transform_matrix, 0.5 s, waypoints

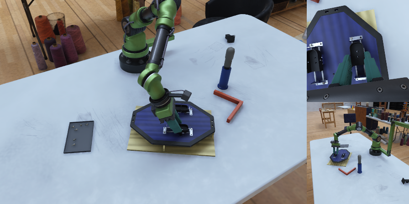R 515 -97 80, 24 35 -90, 83 -56 0, 29. Camera 1015 -469 768, -64 36 -68, 49 87 -1
matrix: 0.504 0.829 0.241 0.515 0.751 -0.559 0.352 -0.097 0.426 0.003 -0.905 0.080; gripper: 0.029

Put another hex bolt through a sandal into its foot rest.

matrix: 0.506 0.830 0.237 0.515 0.751 -0.558 0.352 -0.097 0.425 0.000 -0.905 0.079; gripper: 0.044
